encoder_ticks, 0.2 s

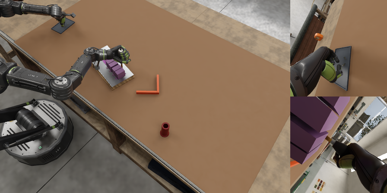R joints 75 68 -91 95 -5 -69 12, 570 -561 911, 18 -98 -9, 98 19 -9, 0, tips 35 64 102, 20 36 70, 5 35 70, -9 31 64, -22 31 61. L joints 78 9 -88 62 41 -99 91, 607 124 780, -11 18 -98, -73 -68 -4, 1, tips 18 -35 106, 18 -58 107, 6 -44 74, -10 -40 66, -21 -39 60. Torso joints 310. Base. Camera -36 -1171 1863, 42 35 -84, 64 -77 0
2902,2821,1008,3127,1993,1263,2184,0,35,64,102,20,36,70,5,35,70,-9,31,64,-22,31,61,2937,2153,1043,2752,2519,924,3086,1,18,-35,106,18,-58,107,6,-44,74,-10,-40,66,-21,-39,60,310,0,0,2048

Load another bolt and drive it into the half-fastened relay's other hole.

2896,2818,1002,3125,1979,1259,2189,0,33,69,100,20,43,56,5,43,58,-10,42,55,-20,41,50,2937,2152,1043,2751,2519,924,3085,0,18,-36,106,19,-58,107,6,-44,74,-10,-40,66,-21,-39,60,309,0,0,2048
